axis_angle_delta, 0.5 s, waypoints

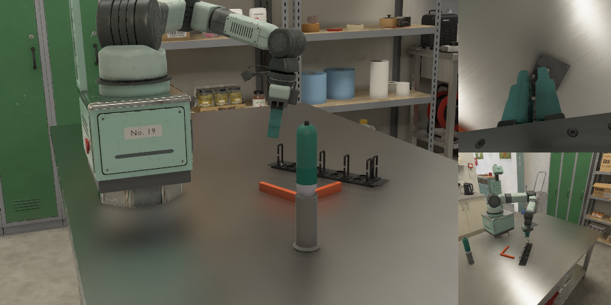R 353 57 96, -15 5 -99, 42 91 -2, 10. Camera -203 -1332 449, 29 92 -26, 95 -31 -3

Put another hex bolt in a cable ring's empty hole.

position: -4.0 5.2 -1.1; rotation: 0.01 0.11 0.99 36.3
